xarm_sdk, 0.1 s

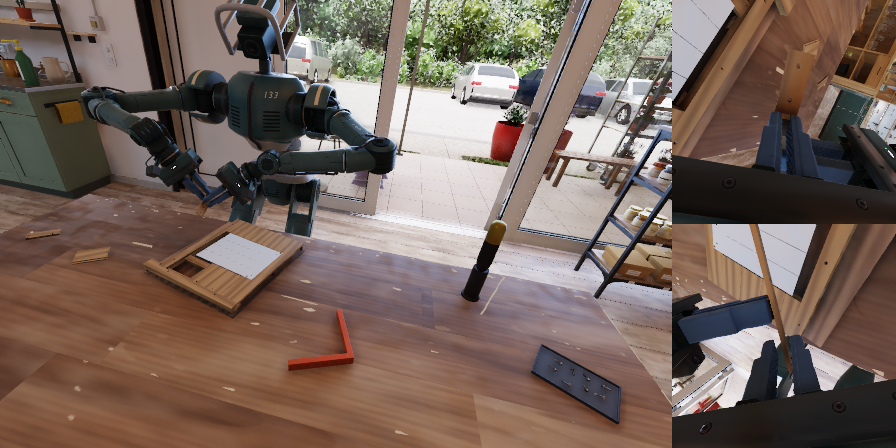R 391 -35 155, -20 54 -82, 29 -77 -58, 14. L 420 -1 151, 28 -77 -58, 19 -55 82, 7. Base. Camera 1100 490 563, -85 -15 -51, -23 97 8
right.set_servo_cartesian([391.0, -35.5, 154.9, -144.9, 0.1, 20.7])
right.set_gripper_position(111)
left.set_servo_cartesian([419.5, -1.3, 150.7, 125.4, -0.3, 19.9])
left.set_gripper_position(52)
base.move(0.0, 0.0, 0.0)

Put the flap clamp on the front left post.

right.set_servo_cartesian([393.3, -40.7, 161.4, -144.9, 0.1, 20.7])
left.set_servo_cartesian([419.4, -1.5, 151.3, 125.3, -0.3, 19.9])
left.set_gripper_position(1)
base.move(0.0, 0.1, 0.0)
